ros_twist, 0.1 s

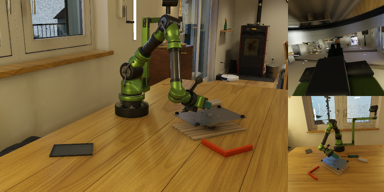R 384 -10 856, 35 86 -38, -93 38 1, 6. Camera 716 -1305 1244, -43 87 -26, 90 45 1

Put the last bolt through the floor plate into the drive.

twist: {linear: {x: -0.001, y: 0.000, z: -0.016}, angular: {x: 0.00, y: 0.00, z: 0.00}}
gripper: {position: 0.000}
